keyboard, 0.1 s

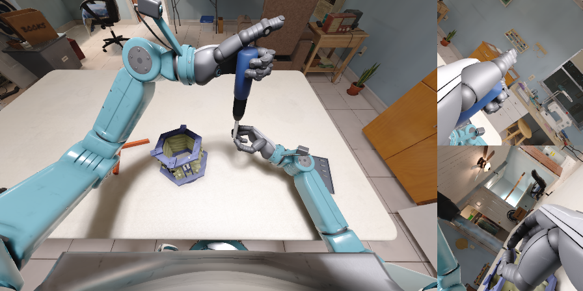R 40 352 268, -95 -19 -24, -24 -2 97, 0, tips 17 36 106, 18 58 108, 7 44 70. L 87 125 223, 72 0 -69, -69 -6 -72, 0, tips 66 -94 79, 21 -45 80, 5 -41 77. Base. Head 0 55. Camera 525, 0 82 57, 100 0 0

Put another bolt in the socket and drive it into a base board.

R> z3 thumb 0 -1 0 index 0 1 0 middle 0 0 -1
